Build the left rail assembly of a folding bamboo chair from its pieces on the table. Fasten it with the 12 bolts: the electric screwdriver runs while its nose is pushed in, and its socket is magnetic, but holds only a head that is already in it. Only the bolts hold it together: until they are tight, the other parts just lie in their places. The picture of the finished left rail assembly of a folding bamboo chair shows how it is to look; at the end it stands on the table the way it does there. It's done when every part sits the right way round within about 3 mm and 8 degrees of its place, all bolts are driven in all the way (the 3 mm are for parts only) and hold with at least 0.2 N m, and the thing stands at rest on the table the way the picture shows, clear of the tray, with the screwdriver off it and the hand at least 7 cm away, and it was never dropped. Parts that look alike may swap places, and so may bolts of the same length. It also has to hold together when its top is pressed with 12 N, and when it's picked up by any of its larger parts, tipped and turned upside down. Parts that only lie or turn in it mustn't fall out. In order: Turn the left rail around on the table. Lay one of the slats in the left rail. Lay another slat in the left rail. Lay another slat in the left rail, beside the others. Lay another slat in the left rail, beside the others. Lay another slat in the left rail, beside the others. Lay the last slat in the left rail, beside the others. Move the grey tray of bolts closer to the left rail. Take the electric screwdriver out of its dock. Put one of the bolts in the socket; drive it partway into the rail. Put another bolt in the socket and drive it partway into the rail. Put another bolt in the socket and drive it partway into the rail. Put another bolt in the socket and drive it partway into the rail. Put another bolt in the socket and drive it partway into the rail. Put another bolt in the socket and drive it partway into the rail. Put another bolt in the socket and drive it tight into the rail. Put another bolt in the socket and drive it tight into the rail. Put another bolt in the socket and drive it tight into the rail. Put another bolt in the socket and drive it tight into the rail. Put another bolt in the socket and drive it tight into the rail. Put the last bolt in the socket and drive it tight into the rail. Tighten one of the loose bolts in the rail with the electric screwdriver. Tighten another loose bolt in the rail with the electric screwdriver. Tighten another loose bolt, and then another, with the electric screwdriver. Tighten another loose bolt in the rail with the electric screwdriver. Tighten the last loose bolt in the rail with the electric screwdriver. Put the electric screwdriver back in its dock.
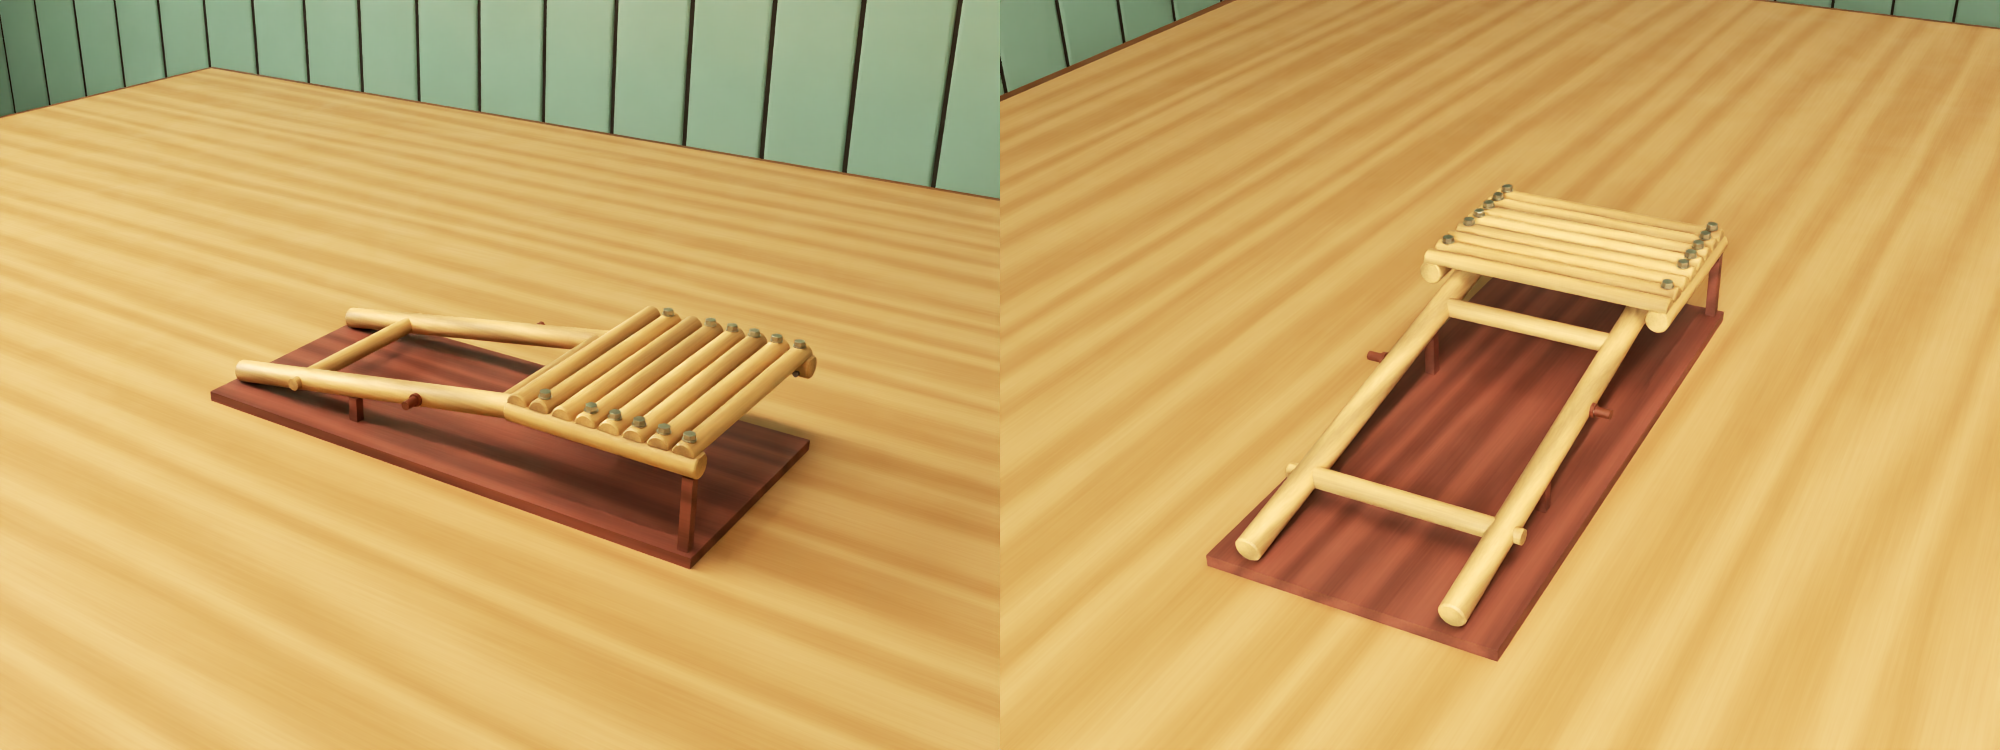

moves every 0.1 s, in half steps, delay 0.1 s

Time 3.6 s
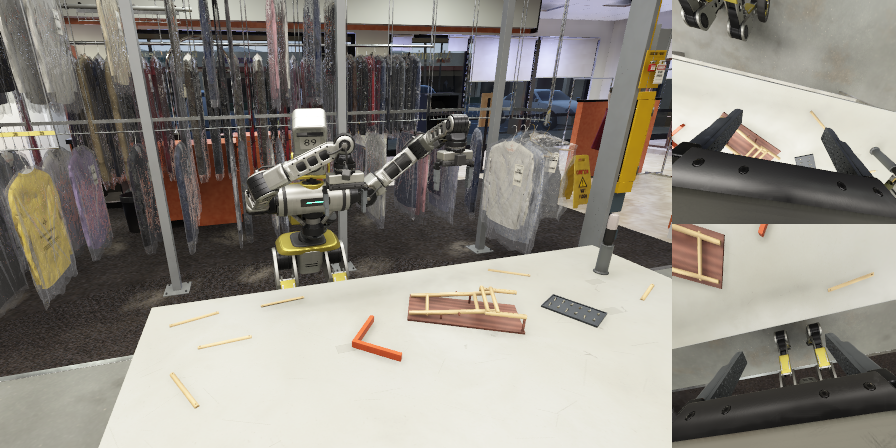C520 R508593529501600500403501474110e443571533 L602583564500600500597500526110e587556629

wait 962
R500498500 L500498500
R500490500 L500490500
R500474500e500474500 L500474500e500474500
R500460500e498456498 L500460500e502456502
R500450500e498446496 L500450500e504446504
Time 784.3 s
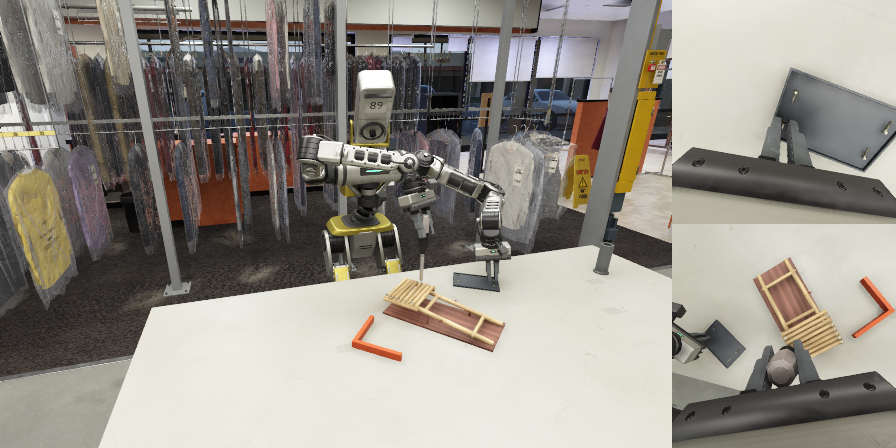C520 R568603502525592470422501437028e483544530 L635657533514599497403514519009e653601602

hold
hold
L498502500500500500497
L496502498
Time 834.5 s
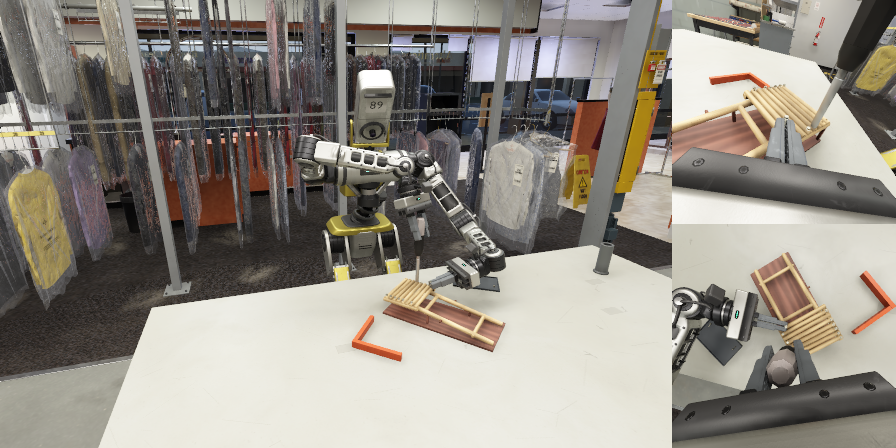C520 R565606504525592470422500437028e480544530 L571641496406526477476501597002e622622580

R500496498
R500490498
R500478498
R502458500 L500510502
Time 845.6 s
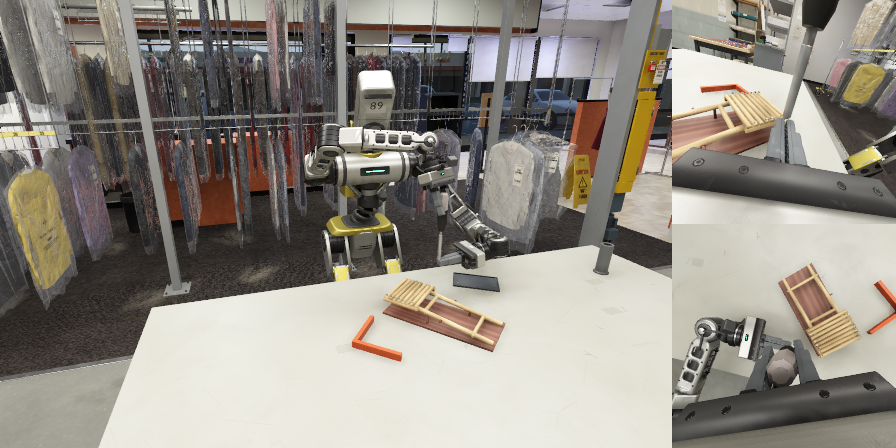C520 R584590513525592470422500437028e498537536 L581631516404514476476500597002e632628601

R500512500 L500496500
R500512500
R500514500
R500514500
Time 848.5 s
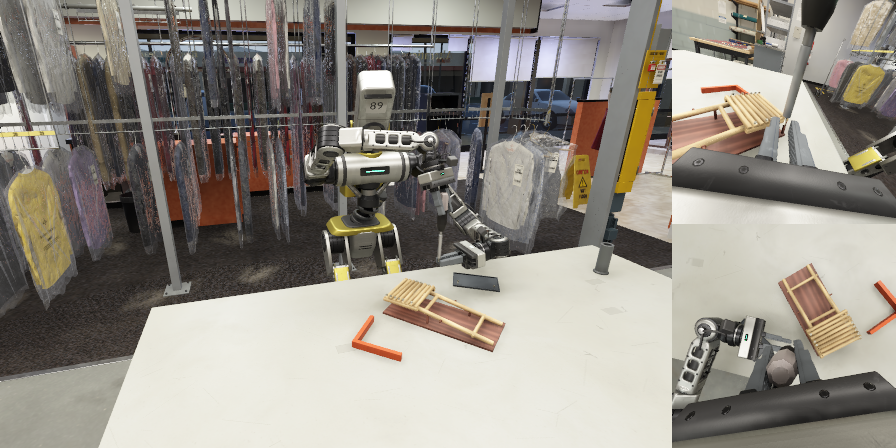C520 R583590513525592470422501437028e498537536 L582631516404513476476500597014e632628601

L532496506506498494500
R496500498 L540496508514496488496
R488500496 L548498510522494480500
R474502492 L552500510532492472500
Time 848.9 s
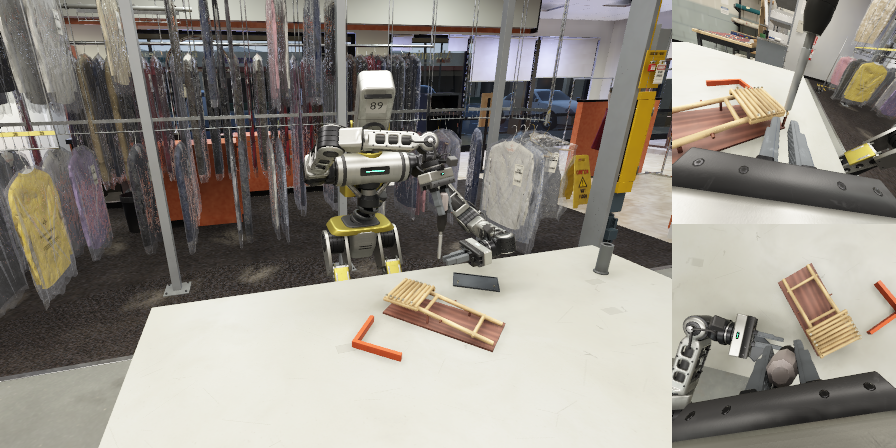C520 R583590513525592470422501437028e498537536 L588631517405519476475496597010e636625602

R456506488e458496492 L552502508540490464500
R444510482 L552502508544486458500
R438516478 L552504508544480456500
R440524478 L554506506542476454500
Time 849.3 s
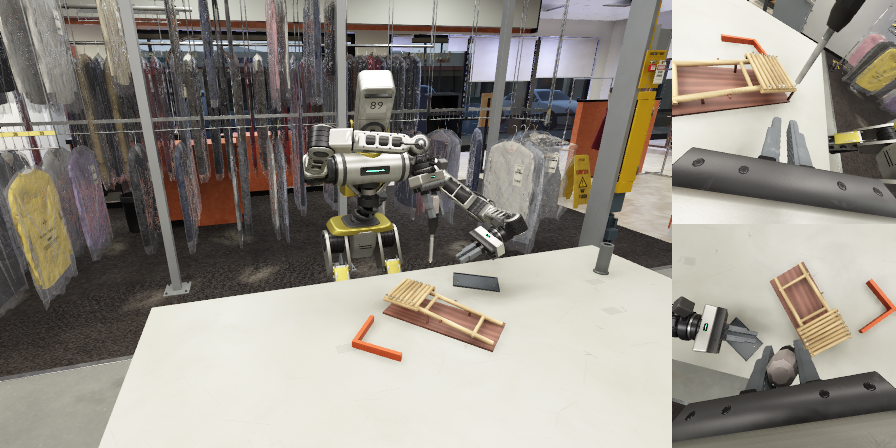C520 R574591510525592470422501437028e489537534 L600631519416549478463476590010e646614602

R452530484 L556512506540474454500
R466530490e468508496 L558520508538470454500
R480522494 L558530510536468454500
R488510496 L558534510532466452500
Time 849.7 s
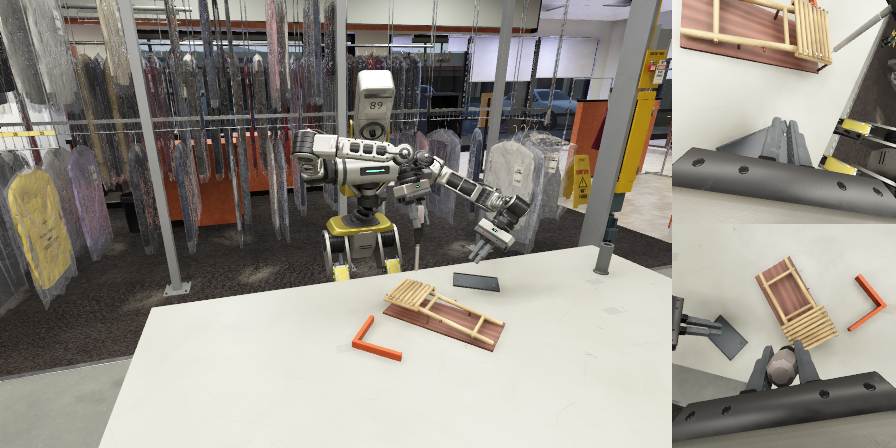C520 R564598506525592470422501437028e479540532 L612634521443580484436469570010e651604600

R494504500 L558538508528464452500
L558536510524464454500
L550532510518468458500
L540526508514474464500
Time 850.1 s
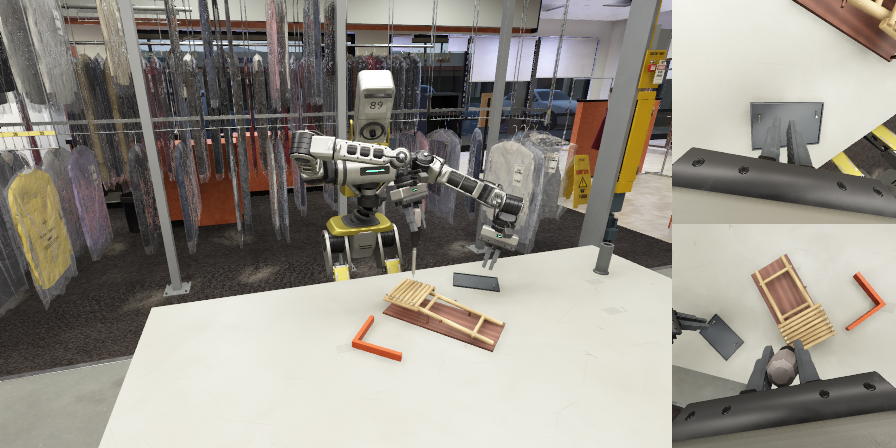C520 R562600506525592470422500437028e477541531 L625642523478597494411483543010e651600596

L528518506510482474500
L518510502504488484500
R502498502
hold
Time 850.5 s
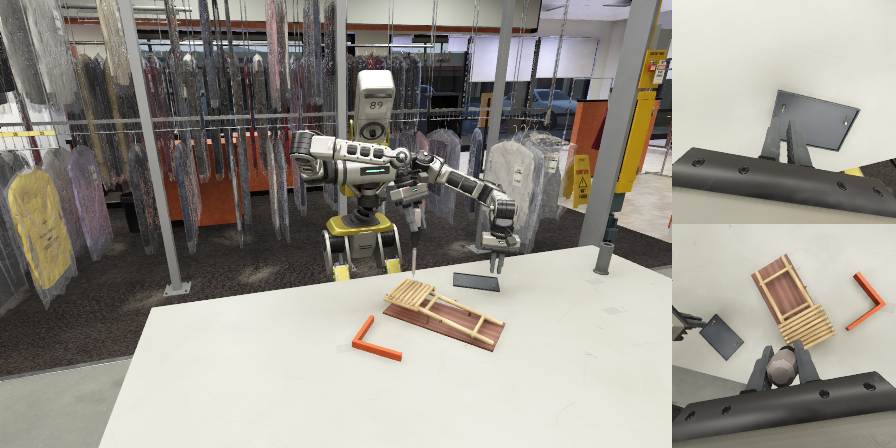C520 R562599506525592470422500437028e477541531 L632646524499600499404500528010e651599594

R500498500
hold
L500500502
hold
L500500500
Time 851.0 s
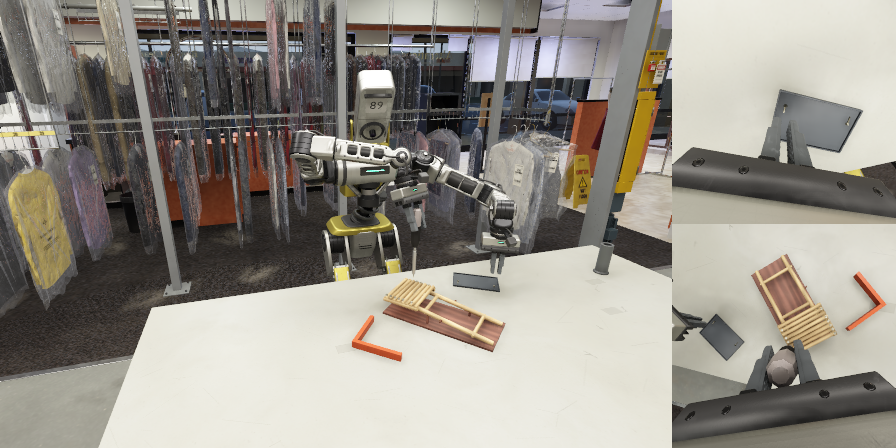C520 R562599506525592470422500437028e477541531 L632646524500600499404500528010e651599594

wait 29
R500500500 L500504500500500496500
R502504500 L498512498500500494500
R502508500 L498522494498500490500
R500508500 L500532492496498484500
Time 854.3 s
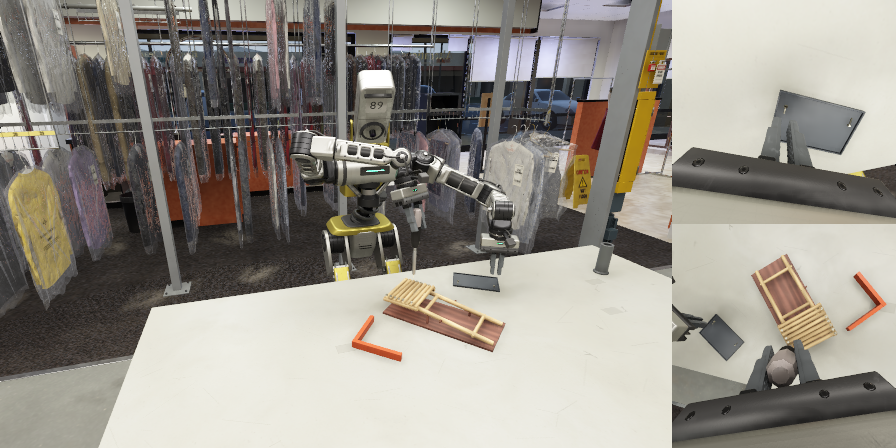C520 R563600506525592470422501437028e478541531 L632648524503600499404503528010e650600593

R500508500 L498536494496498484500
R500508500 L496534496496500488500
R500508500 L498526498
R500506500 L500518500500500498500
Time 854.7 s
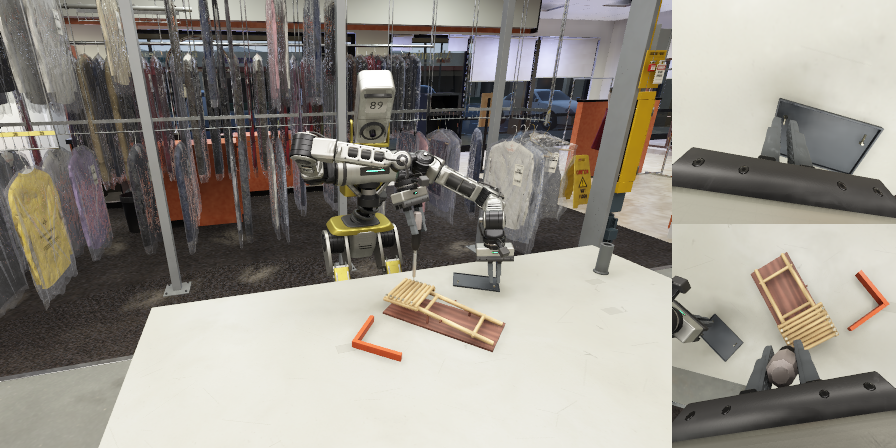C520 R563602506525592470422501437028e478542531 L632655523513599496405514527010e648603593

R498506500 L502512500
hold
R498506500 L500502500
L500502500500500500497
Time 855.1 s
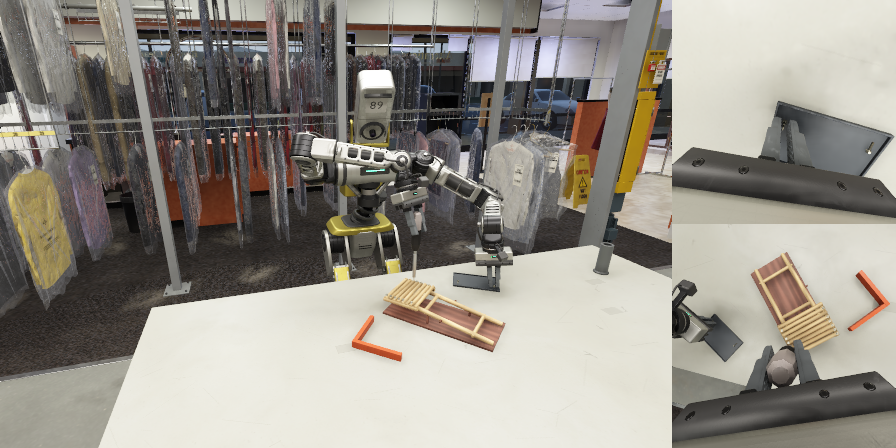C520 R563602506525592470422501437028e478542531 L632657523514599497405514527010e648603593

hold
hold
L498500500
L496500502500500500497
L494502502
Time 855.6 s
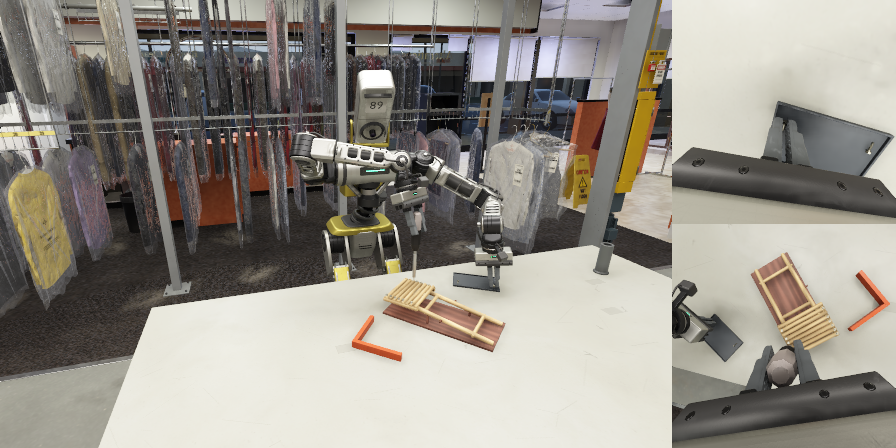C520 R563602506525592470422501437028e478542531 L632657523514599497405514527006e648604593

L494502502
L494502502
L496502502500500500505
hold
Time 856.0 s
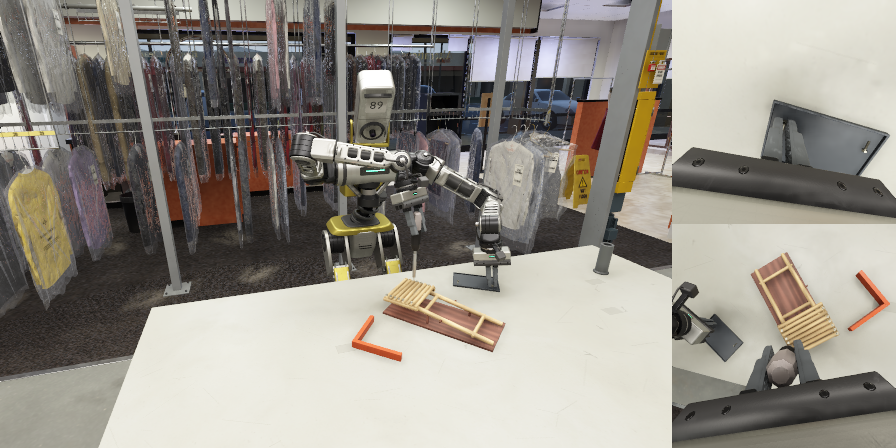C520 R563602506525592470422501437028e478542531 L630657523514599496405514527006e648604593

hold
L500502502502500502500
L500502502502500508500
L502502506504500514500
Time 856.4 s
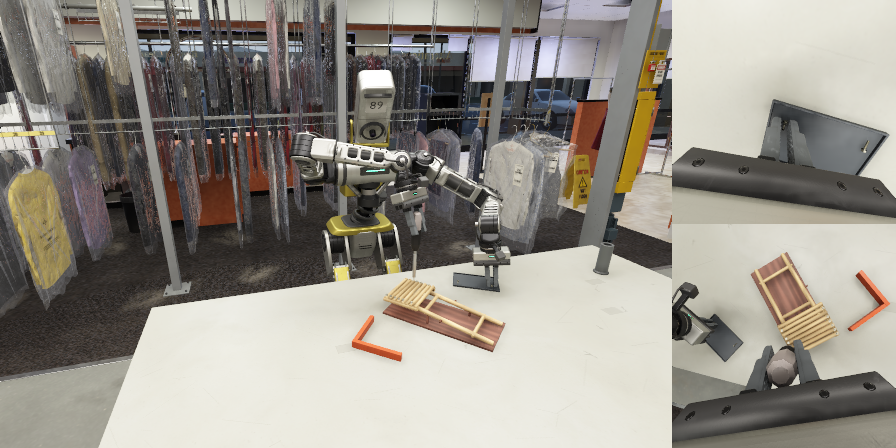C520 R563602506525592470422501437028e478542531 L630657523513599497405513527011e648604593

L504502510506500516500
L504502508506500514500
L500502502502500510500
L500504500
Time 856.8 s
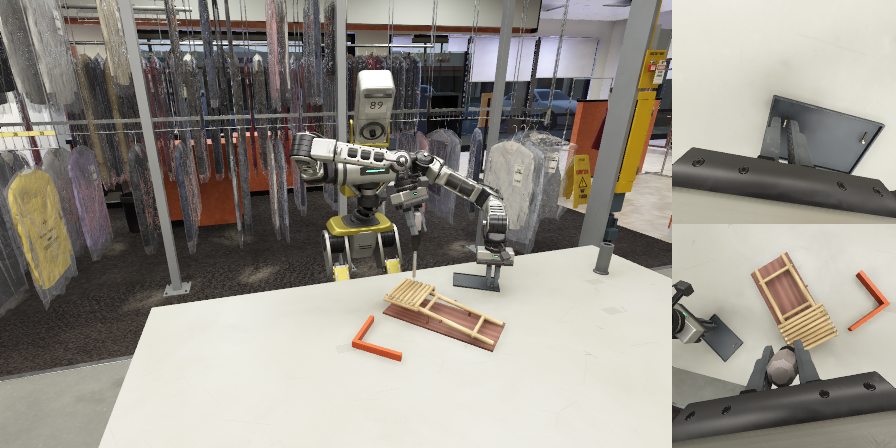C520 R563602506525592470422501437028e478542531 L631658525502600500404502527011e649604595

L500504500
hold
L500504500502500500496
hold
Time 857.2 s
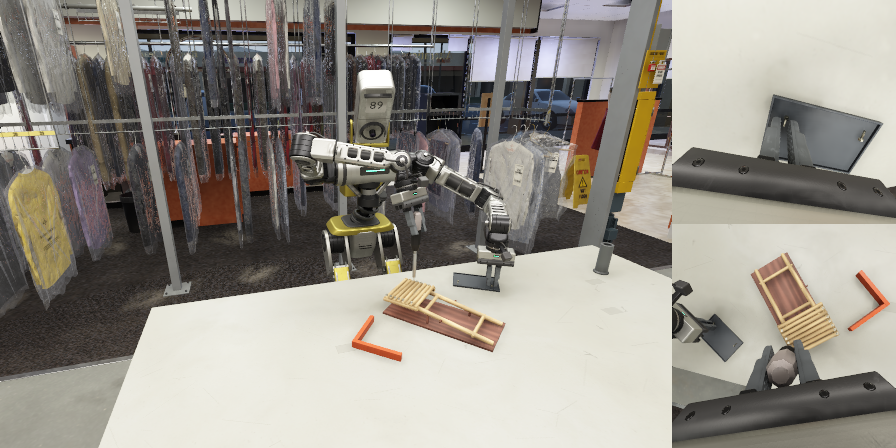C520 R563602506525592470422501437028e478542531 L631658525501600500404501527011e649604595

L502504500500500498497
hold
L502504500500500500497
hold
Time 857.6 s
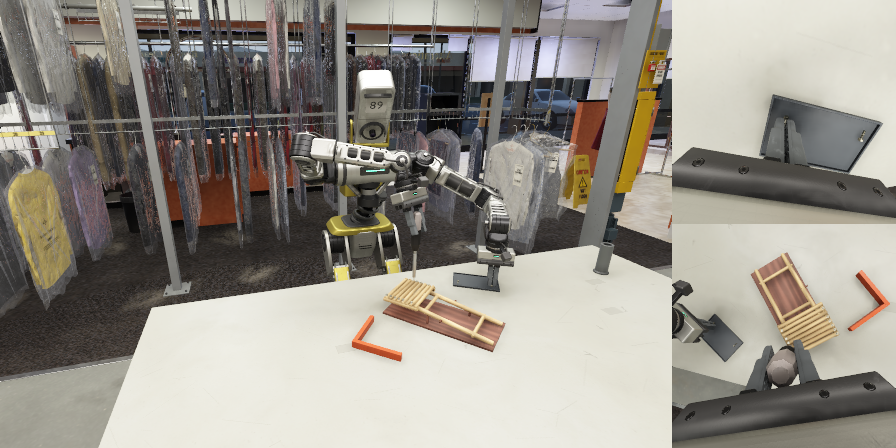C520 R563602506525592470422501437028e478542531 L631658525501600500404501527002e649604595

hold
L502504500500500498504
hold
hold
L500504500502500500500
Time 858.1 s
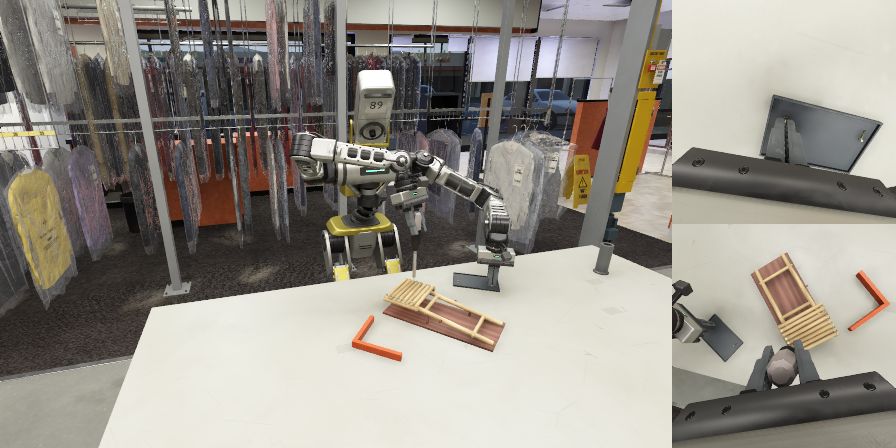C520 R563602506525592470422501437028e478542531 L631658525501600500404501527002e649604595

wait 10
R500504500
hold
R500502500
hold
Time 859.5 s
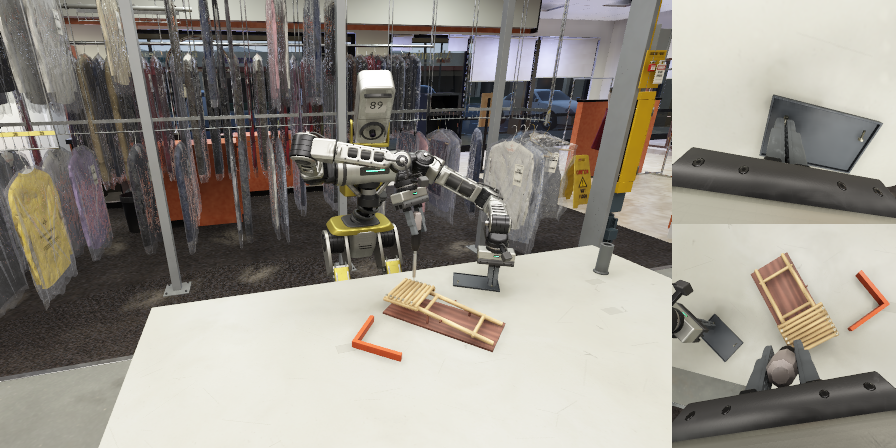C520 R563602506525592470422501437028e478542531 L631658525501600500404500527002e649604594

R498502500
R496502500
hold
hold
R500498500
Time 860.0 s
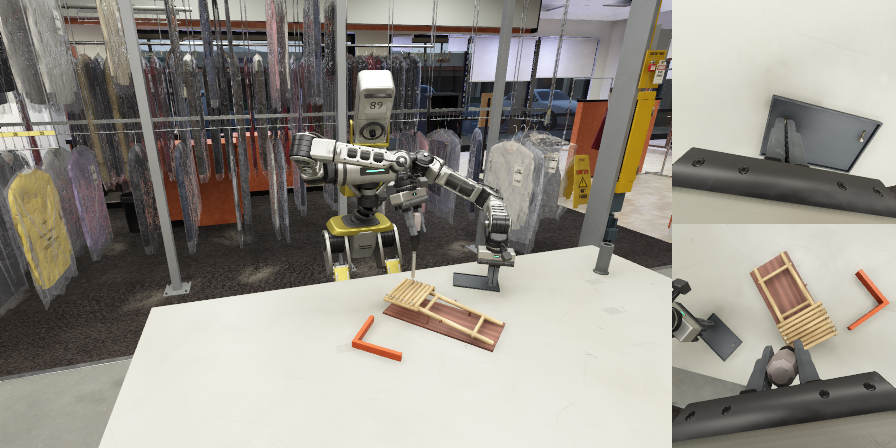C520 R562603506525592470422500437028e477542531 L631658525501600500404500527002e649604594

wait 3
R500500500
R502500500
R502502500
hold
hold
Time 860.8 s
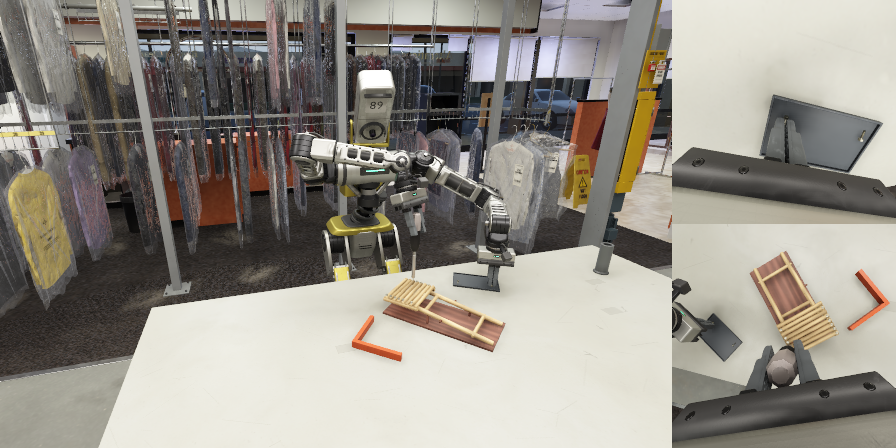C520 R562603506525592470422500437028e478542531 L631658525501600500404500527002e649604594

R500500500
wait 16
R498500500
R498500502
R498502502
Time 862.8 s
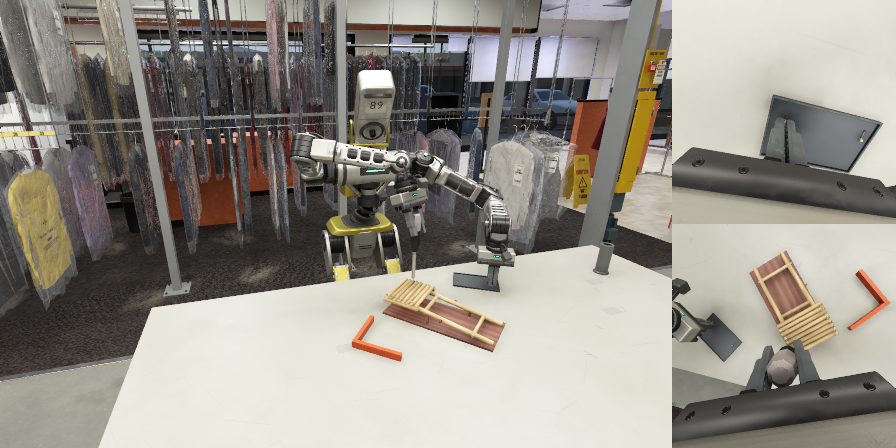C520 R562603506525592470422501437028e477542531 L631658525501600500404500527002e649604594

hold
R500502500
R500504500
R500504500
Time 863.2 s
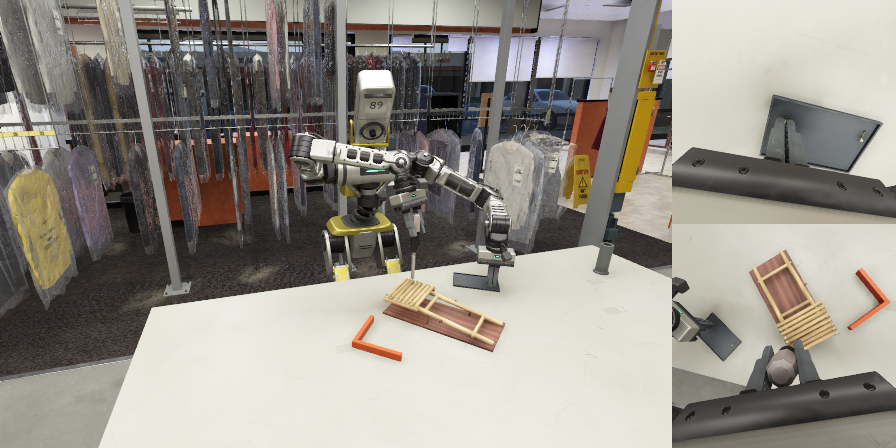C520 R562604506525592470422501437028e477543530 L631658525501600500404500527002e649604594

R500504500
hold
hold
hold
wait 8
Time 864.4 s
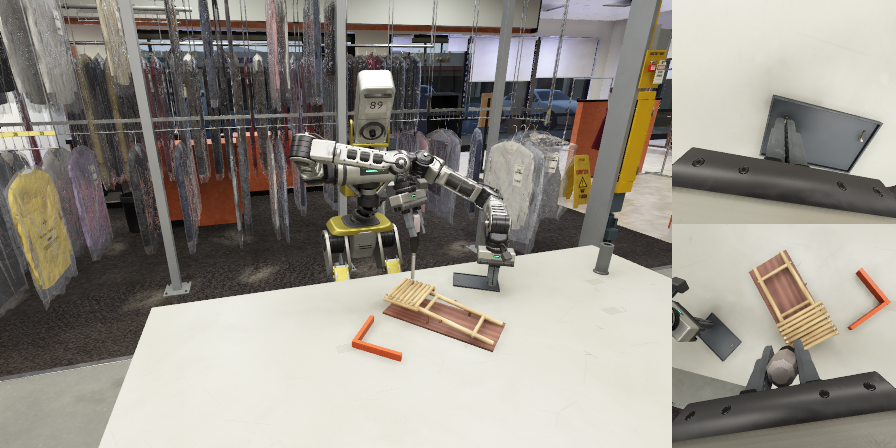C520 R562604506525592470422500437028e477543530 L631658525501600500404500527002e649604594

hold
R502504498
R504504496
hold
R504504500
hold
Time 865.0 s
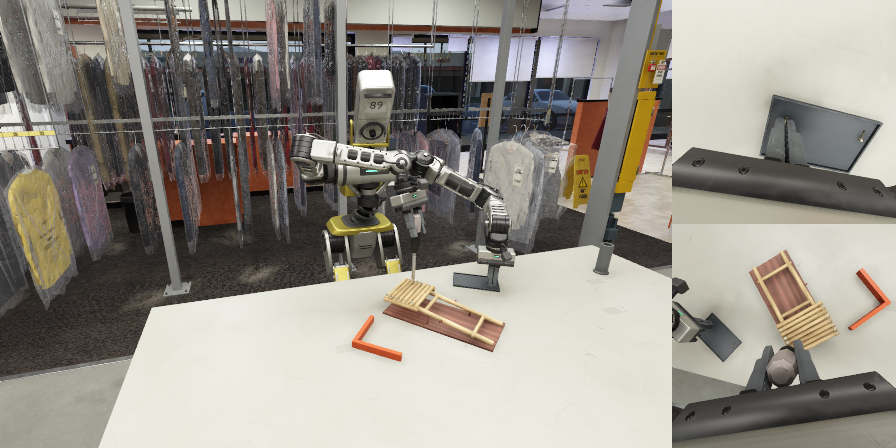C520 R562604506525592470422501437028e478543530 L631658525501600500404500527002e649604594

R502502500
R500502500
R498502500
R498502500
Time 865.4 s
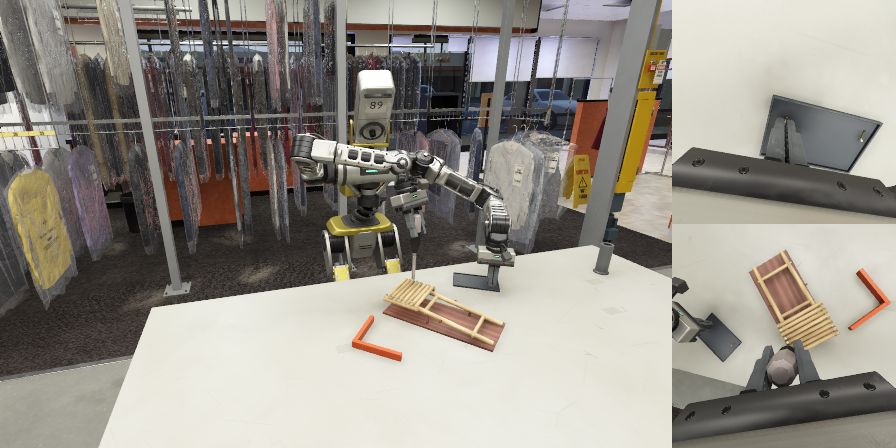C520 R562604506525592470422500437028e478543530 L631658525501600500404500527002e649604594

R498502500
R498502498
hold
R500502496
